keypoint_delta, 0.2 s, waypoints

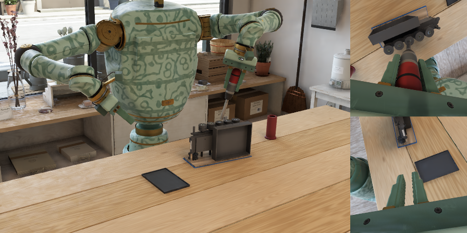R -143 484 1377, 64 71 28, 40 0 -92, 14. L 205 415 1545, -25 97 -1, -96 -25 12, 31. Base. Camera 680, 0 32 95, 100 -1 0

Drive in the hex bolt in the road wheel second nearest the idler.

R500500500 L499500500531507497471491504 B500500500
